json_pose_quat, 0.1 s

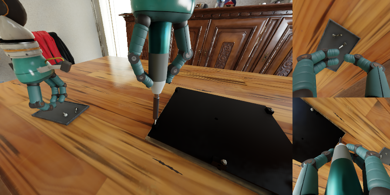R 387 -41 924, 0 2 -100, -13 99 2, 23, tips 0 -22 145, 12 19 146, -12 18 147. L 473 257 804, 0 0 -100, -99 -13 0, 9, tips 0 14 129, 12 -12 130, -12 -13 130. Base. Camera 193 -6 1001, 84 -6 -54, -7 -100 0
{"right": {"position": [0.387, -0.041, 0.924], "rotation": [0.000, 0.066, -0.998, -0.008], "gripper": 0.023, "thumb": [0.000, -0.022, 0.145], "index": [0.012, 0.019, 0.146], "middle": [-0.012, 0.018, 0.147]}, "left": {"position": [0.473, 0.257, 0.804], "rotation": [0.000, 0.751, -0.660, 0.001], "gripper": 0.009, "thumb": [0.000, 0.014, 0.129], "index": [0.012, -0.012, 0.130], "middle": [-0.012, -0.013, 0.130]}, "base": [0.000, 0.000, 0.000]}

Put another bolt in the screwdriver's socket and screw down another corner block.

{"right": {"position": [0.387, -0.041, 0.922], "gripper": 0.009, "thumb": [0.000, 0.001, 0.135], "index": [0.012, -0.001, 0.138], "middle": [-0.012, 0.003, 0.141]}, "left": {"thumb": [0.000, 0.013, 0.129], "index": [0.012, -0.013, 0.131], "middle": [-0.012, -0.012, 0.130]}}
